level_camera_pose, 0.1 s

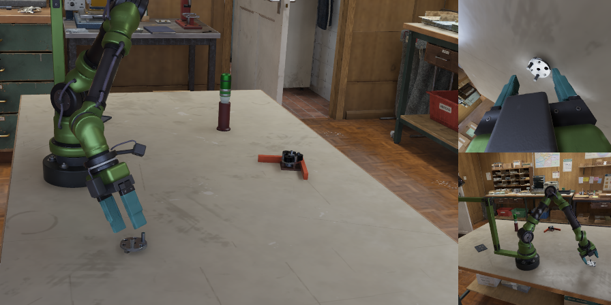R -181 580 1141, 42 88 -23, -62 47 63, 71. Camera 633, 2 34 94, 100 -5 0
R455645535542588477438547563071

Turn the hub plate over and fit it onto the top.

R454645535546585474453548574071
